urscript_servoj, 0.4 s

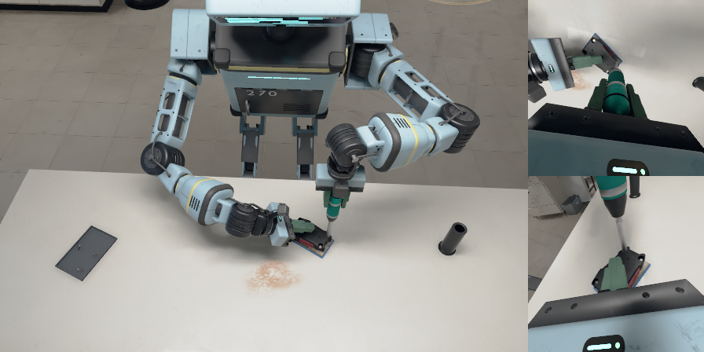R joints 83 17 -67 82 -73 56 -65, 481 100 61, -23 86 -45, 97 26 1, 0. L joints 118 37 -77 107 92 -102 70, 485 155 191, 1 0 -100, 0 100 0, 32. Torso joints 368. Base. Camera 1127 16 1073, -63 -4 -78, -6 100 0
servoj([1.4407, 0.2932, -1.1611, 1.4288, -1.2723, 0.9828, -1.1288]) # right
rq_move(255) # right
servoj([2.0597, 0.6419, -1.3486, 1.8689, 1.5970, -1.7730, 1.2296]) # left
rq_move(181) # left
set_torso([0.368])
set_base([0.000, 0.000, 0.0000])

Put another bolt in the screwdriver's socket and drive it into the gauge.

servoj([1.4408, 0.2927, -1.1700, 1.4236, -1.2827, 0.9838, -1.1260]) # right
servoj([2.0811, 0.6349, -1.3304, 1.8577, 1.6221, -1.7952, 1.2287]) # left
rq_move(255) # left
